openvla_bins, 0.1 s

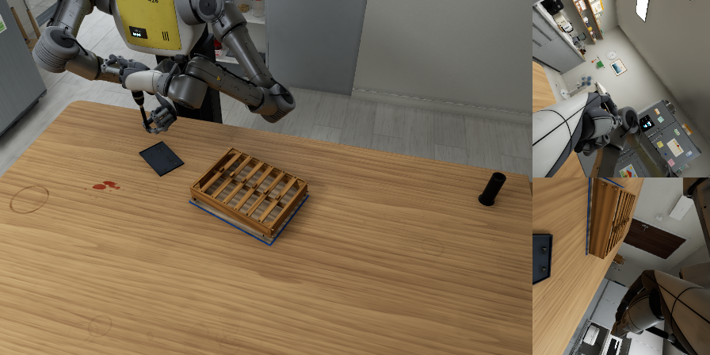R -367 -146 1342, -59 74 -33, 78 41 -47, 0, tips 19 44 122, 20 56 123, 7 48 68, -11 47 60. L -406 -344 1216, -54 -70 46, 84 -37 40, 0, tips 25 -82 121, 26 -86 103, 5 -35 64, -12 -33 59. Base. Camera 1816, -1 -68 -73

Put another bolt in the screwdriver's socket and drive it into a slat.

128 129 130 128 128 128 0 128 128 128 128 128 128 128 128 128 128 128 128 128 128 128 128 128 128 0 128 128 128 128 128 128 128 128 128 128 128 128 128 128 128
